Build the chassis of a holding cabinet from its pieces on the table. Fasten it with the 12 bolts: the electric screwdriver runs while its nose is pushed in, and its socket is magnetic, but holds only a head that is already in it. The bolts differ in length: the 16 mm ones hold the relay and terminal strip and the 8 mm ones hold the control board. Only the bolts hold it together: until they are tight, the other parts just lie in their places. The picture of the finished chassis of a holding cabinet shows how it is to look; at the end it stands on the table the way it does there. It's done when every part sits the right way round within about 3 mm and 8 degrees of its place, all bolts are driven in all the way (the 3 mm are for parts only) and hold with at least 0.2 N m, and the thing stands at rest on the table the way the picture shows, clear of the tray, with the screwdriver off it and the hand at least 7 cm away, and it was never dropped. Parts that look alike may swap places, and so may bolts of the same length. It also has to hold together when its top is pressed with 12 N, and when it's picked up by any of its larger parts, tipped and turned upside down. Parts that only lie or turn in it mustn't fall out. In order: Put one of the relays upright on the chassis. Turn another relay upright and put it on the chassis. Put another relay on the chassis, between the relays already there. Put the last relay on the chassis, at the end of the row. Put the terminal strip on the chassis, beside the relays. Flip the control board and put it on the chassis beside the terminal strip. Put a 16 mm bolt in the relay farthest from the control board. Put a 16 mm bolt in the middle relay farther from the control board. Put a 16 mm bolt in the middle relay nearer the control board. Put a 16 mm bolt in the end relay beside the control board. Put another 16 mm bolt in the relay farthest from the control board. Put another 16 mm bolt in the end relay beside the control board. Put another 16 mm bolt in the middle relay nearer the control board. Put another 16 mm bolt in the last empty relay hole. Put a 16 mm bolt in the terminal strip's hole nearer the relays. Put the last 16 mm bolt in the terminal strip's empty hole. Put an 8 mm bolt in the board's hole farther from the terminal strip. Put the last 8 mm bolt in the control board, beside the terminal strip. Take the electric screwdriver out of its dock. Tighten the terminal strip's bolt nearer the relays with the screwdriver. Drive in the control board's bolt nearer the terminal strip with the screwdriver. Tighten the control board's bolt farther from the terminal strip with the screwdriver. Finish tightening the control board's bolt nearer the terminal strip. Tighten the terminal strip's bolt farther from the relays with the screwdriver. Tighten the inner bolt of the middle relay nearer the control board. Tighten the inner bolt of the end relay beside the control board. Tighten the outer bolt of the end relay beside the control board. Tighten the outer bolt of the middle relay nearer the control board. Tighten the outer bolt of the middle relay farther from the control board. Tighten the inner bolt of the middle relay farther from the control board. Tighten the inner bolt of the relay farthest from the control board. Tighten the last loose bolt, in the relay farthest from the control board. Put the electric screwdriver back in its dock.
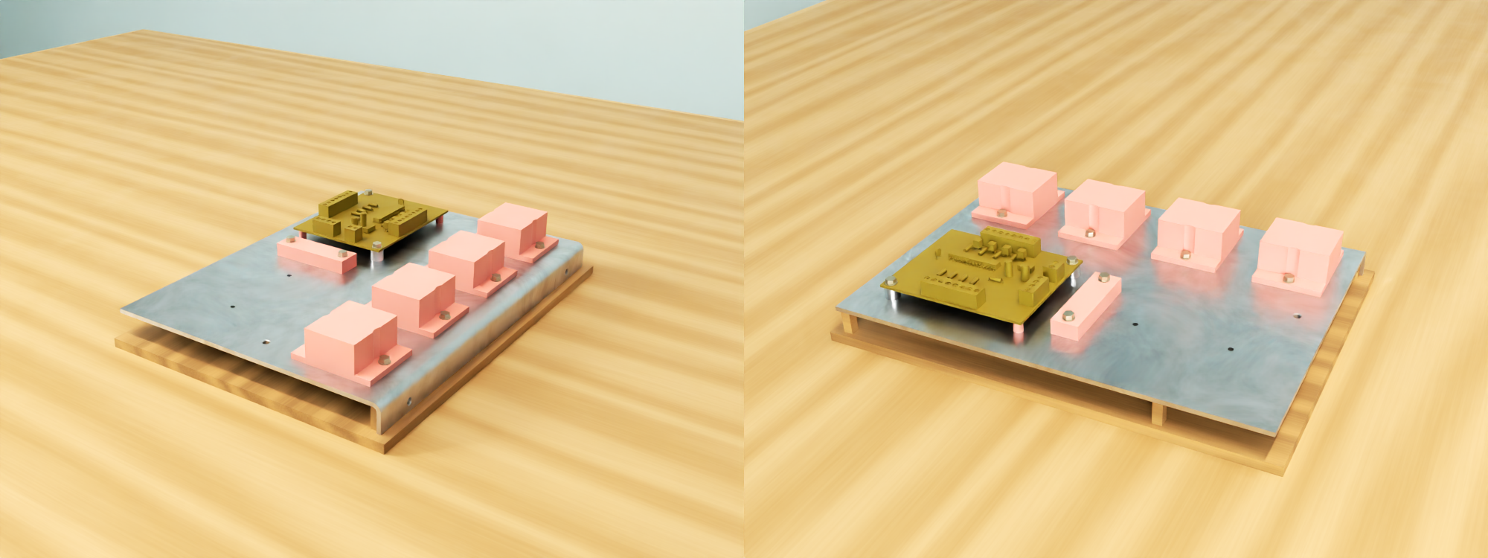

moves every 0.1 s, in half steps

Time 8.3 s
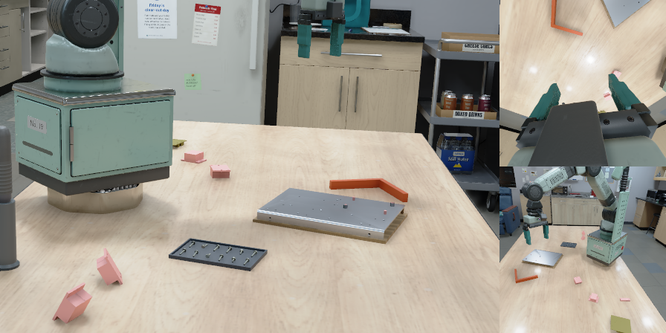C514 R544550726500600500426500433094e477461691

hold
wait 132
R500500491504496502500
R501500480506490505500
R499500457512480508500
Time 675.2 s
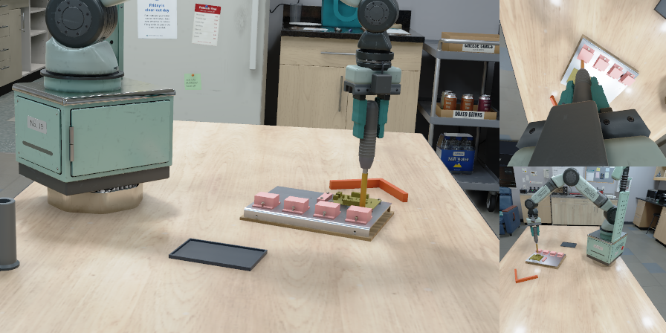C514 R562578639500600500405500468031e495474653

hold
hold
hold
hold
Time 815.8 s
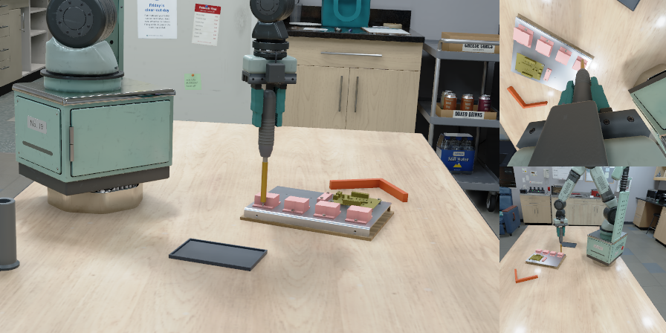C514 R514575647500600500404500471031e469449658

R501496503502500501500
hold
R501502503
R501504503
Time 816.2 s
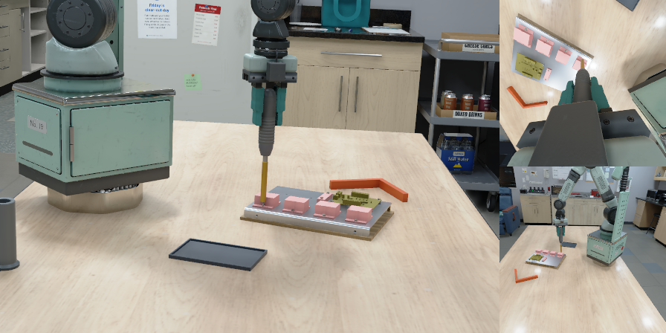C514 R514575647500600500404500470031e469450659

hold
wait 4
R499504502
R499506502
R499508502
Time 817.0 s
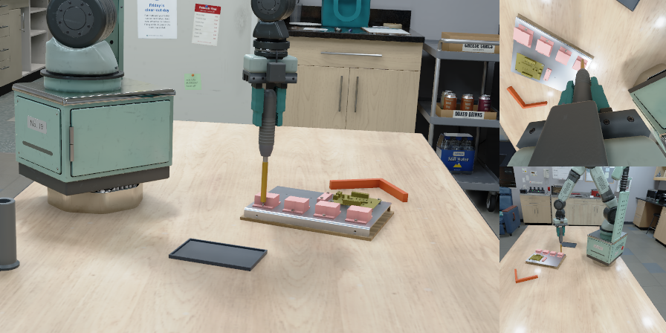C514 R514576647500600500404500470031e469450659

hold
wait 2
R498506504
hold
hold
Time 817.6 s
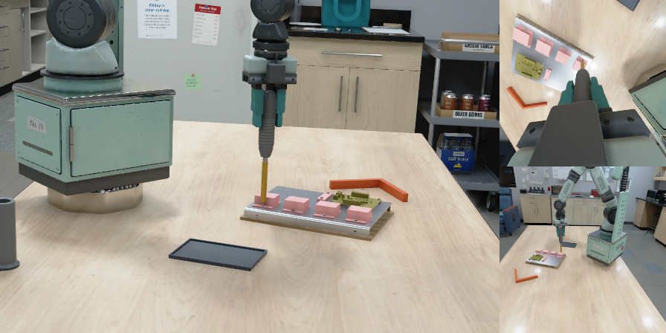C514 R514576647500600500404500471031e469450659

R501506503
hold
hold
hold
R500506500504500500500
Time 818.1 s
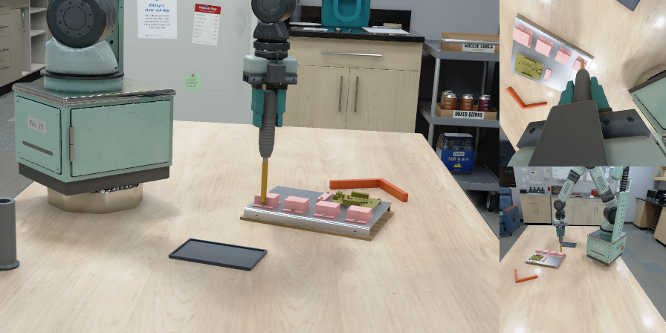C514 R514576647500600500404500470031e470450659

hold
hold
hold
R499488502
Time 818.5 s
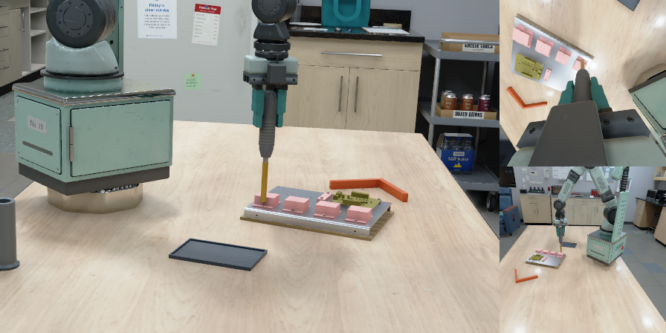C514 R514576647499600500404500471031e470450658

R499460502
R499458502
R499478502
hold
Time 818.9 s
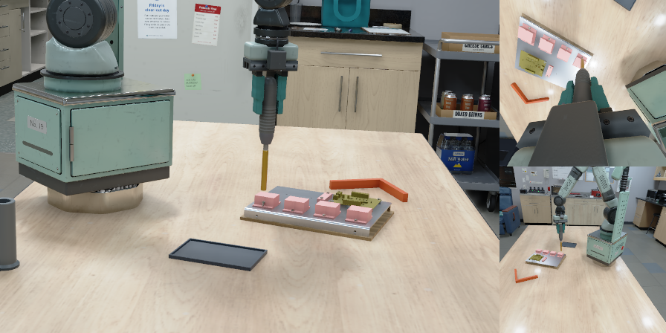C514 R514570647500600502404500470031e465447658

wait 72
R503498499498500499500
R508498497496500500500
R511504492
R512510490
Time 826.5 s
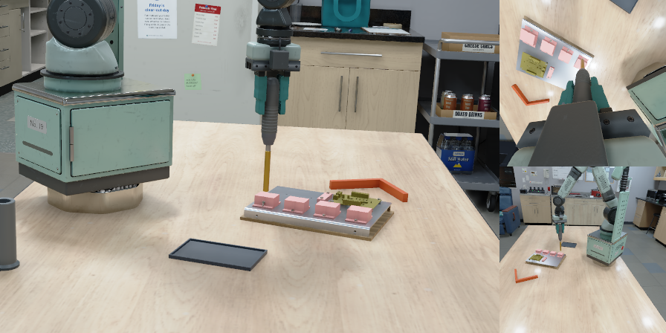C514 R515570646499600500404499471031e466448659

R508510493
R504504497
hold
hold
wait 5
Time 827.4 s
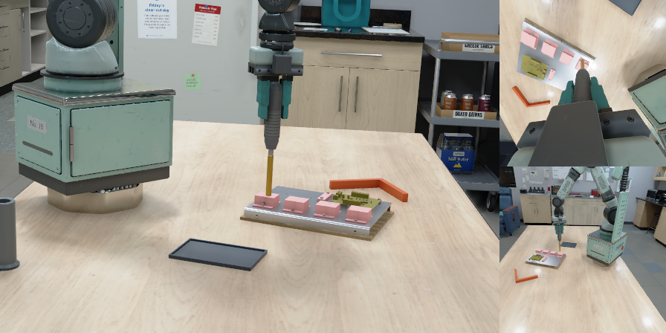C514 R516571645500600500404499471031e468449658

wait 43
R500500500
R500504500
R500510496504500500500
R500514496
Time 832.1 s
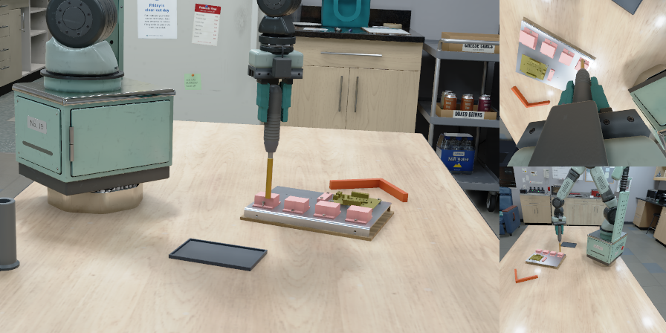C514 R516573645499600502404500470031e469449657

R501514498
R501512503
R499508502
R497504501
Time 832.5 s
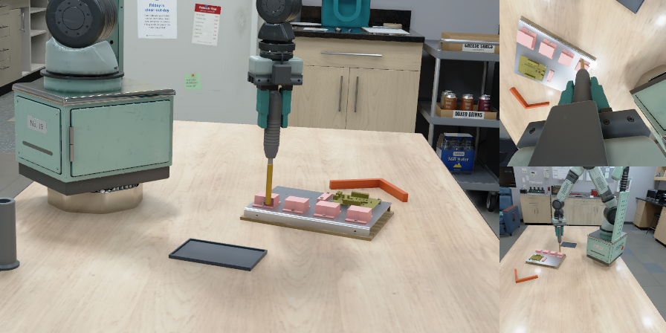C514 R516576645500600502404500471031e471451657

R496500503
R496498503
R497498501
R497498501
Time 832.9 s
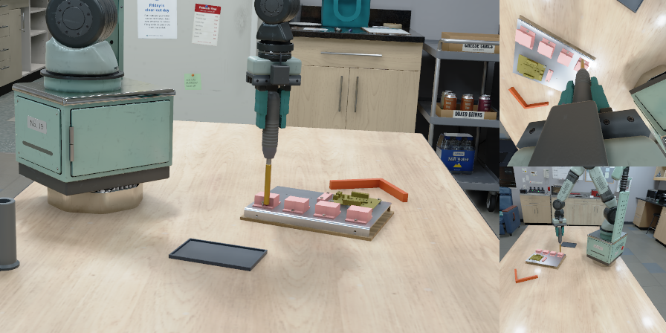C514 R516576645500600502404500471031e471451657

R497498501
hold
hold
hold
